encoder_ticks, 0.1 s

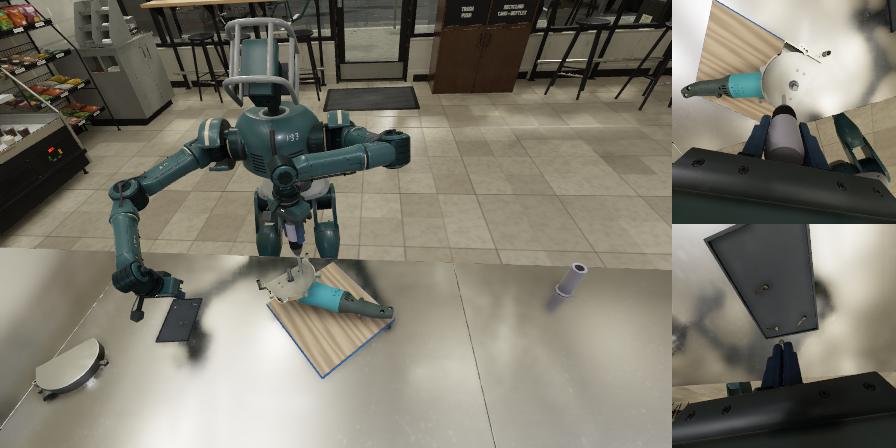R joints 82 46 -93 70 -77 98 27, 472 -309 822, -39 12 -91, -8 -99 -9, 2. L joints 109 27 -92 99 -73 93 33, 431 70 1009, 1 0 -100, -63 -78 0, 38. Torso joints 324. Base. Camera 1075 204 1618, -75 -2 -67, 2 100 -6
2977,2570,995,2845,1175,3166,2360,2,3289,2350,997,3171,1220,3109,2426,38,324,0,0,2048

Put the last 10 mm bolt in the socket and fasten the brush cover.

2978,2605,1043,2898,1223,3159,2241,3,3283,2351,994,3172,1218,3105,2425,0,324,0,0,2048
